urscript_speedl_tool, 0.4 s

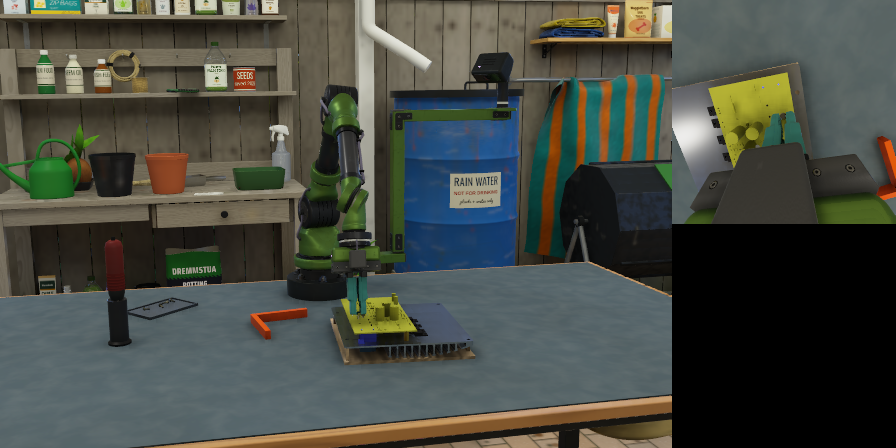R 38 426 1451, 3 96 -29, -100 0 -10, 8. Camera 510, 0 17 99, 100 1 0

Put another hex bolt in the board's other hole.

speedl(in_tool([0.000, -0.004, 0.010, 0.00, 0.00, 0.00]), a=5)
rq_move(254)
